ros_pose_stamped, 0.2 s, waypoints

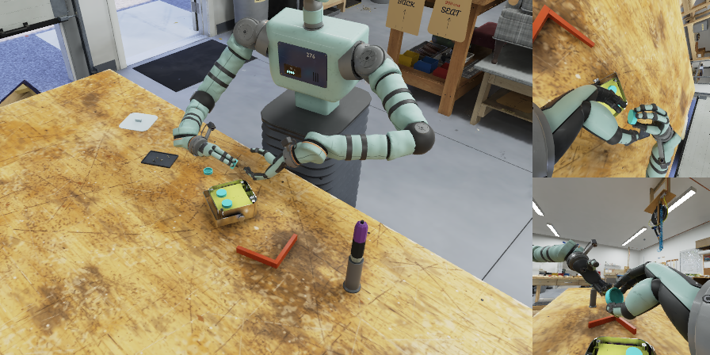R 508 0 175, -21 88 -43, 65 45 61, 26, tips 12 20 104, 20 58 105, 5 59 105. L 501 67 204, 0 -100 0, -50 0 87, 44, tips 13 -11 105, 20 -67 105, 6 -68 105. Base. Camera 1424 748 1026, -65 -45 -61, -56 83 0
right_pose: {position: {x: 0.5084, y: -0.0001, z: 0.1753}, orientation: {x: -0.247, y: -0.807, z: -0.463, w: 0.270}}
right_gripper: {position: 0.0260}
right_thumb: {thumb_x: 0.0124, thumb_y: 0.0198, thumb_z: 0.1043}
right_index: {index_x: 0.0199, index_y: 0.0580, index_z: 0.1052}
right_middle: {middle_x: 0.0053, middle_y: 0.0587, middle_z: 0.1055}
left_pose: {position: {x: 0.5008, y: 0.0666, z: 0.2045}, orientation: {x: 0.683, y: -0.183, z: 0.181, w: 0.684}}
left_gripper: {position: 0.0440}
left_thumb: {thumb_x: 0.0126, thumb_y: -0.0109, thumb_z: 0.1046}
left_index: {index_x: 0.0199, index_y: -0.0675, index_z: 0.1054}
left_middle: {middle_x: 0.0055, middle_y: -0.0677, middle_z: 0.1054}
base: {forward: 0.0000, left: 0.0000, turn_left: 0.000}

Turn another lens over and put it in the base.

right_pose: {position: {x: 0.5029, y: -0.0099, z: 0.1903}, orientation: {x: -0.307, y: -0.710, z: -0.548, w: 0.317}}
right_gripper: {position: 0.0117}
right_thumb: {thumb_x: 0.0129, thumb_y: 0.0308, thumb_z: 0.1021}
right_index: {index_x: 0.0191, index_y: 0.0536, index_z: 0.1043}
right_middle: {middle_x: 0.0055, middle_y: 0.0531, middle_z: 0.1033}
left_pose: {position: {x: 0.5001, y: 0.0639, z: 0.2046}, orientation: {x: 0.683, y: -0.183, z: 0.181, w: 0.684}}
left_gripper: {position: 0.0443}
left_thumb: {thumb_x: 0.0128, thumb_y: -0.0105, thumb_z: 0.1046}
left_index: {index_x: 0.0199, index_y: -0.0673, index_z: 0.1054}
left_middle: {middle_x: 0.0055, middle_y: -0.0674, middle_z: 0.1053}
base: {forward: 0.0000, left: 0.0011, turn_left: 0.000}
